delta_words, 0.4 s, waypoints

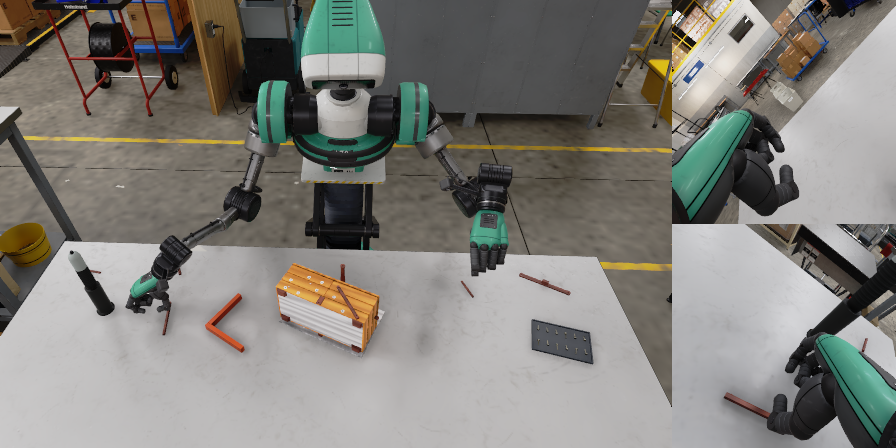R -514 1022 729, 1 99 -15, -99 0 -10, 17, tips 17 24 107, 17 69 108, 6 43 75, -10 40 66, -21 39 59. L 299 761 644, -2 93 -37, 30 35 89, 8, tips 17 -30 106, 18 -63 108, 6 -43 74, -10 -40 66, -21 -39 60. Base. Camera 1053, -1 69 73, 100 1 0

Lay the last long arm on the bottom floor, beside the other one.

R left 1 down 28 tipaway 1 open 1t500500500i500500500m500500499r500500500l500500500 L right 0 tipaway 0 open 1t500500500i500501500m500500499r500500500l501499500 B500500500
